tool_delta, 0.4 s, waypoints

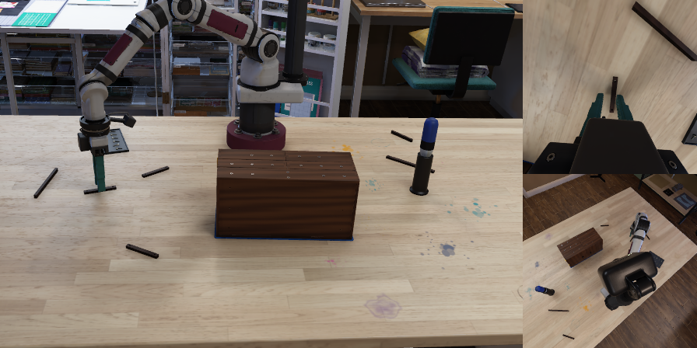R -358 781 1360, -1 100 0, -40 -1 92, 24. Camera 808, 2 48 88, 100 -4 0

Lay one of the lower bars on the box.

R500506511500500500498
